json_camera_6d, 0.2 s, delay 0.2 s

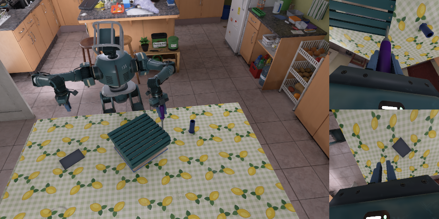R -608 -7 1361, 2 72 69, 15 68 -72, 14. L -12 26 1325, 24 87 43, 81 -42 41, 31. Base. Camera 1283, -2 -72 -70
{"right": {"position": [-0.608, -0.007, 1.361], "rotation": [0.988, -0.119, 0.095, 0.151, 0.683, -0.715], "gripper": 0.014}, "left": {"position": [-0.012, 0.026, 1.325], "rotation": [-0.533, -0.249, 0.809, 0.812, -0.421, 0.405], "gripper": 0.031}, "base": [0.000, 0.000, 0.000]}

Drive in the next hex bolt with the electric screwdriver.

{"right": {"position": [-0.607, -0.006, 1.361], "rotation": [0.988, -0.118, 0.095, 0.151, 0.683, -0.714], "gripper": 0.014}, "left": {"position": [-0.009, 0.030, 1.330], "rotation": [-0.535, -0.247, 0.808, 0.811, -0.420, 0.408], "gripper": 0.001}, "base": [0.000, 0.000, 0.000]}
